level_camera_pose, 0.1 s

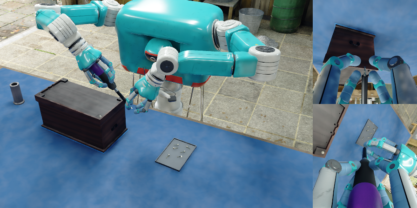R -156 554 950, 60 79 -12, 57 -54 -62, 22, tips 0 -18 122, 18 0 122, 0 17 123, -18 0 122. L -73 645 934, -51 85 9, 48 37 -80, 24, tips 0 19 123, 18 0 123, 0 -19 124, -19 0 123. Base. Camera 837, 0 56 83, 100 0 0
R461638488560579488557446438022t500500500i500500500m500500500r500500500 L482661483449585509548537420024t500500500i500500500m500500500r500500500 B500500500

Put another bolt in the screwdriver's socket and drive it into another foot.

R461638488560579488557446438007t500524484i467497476m501467476r534497475
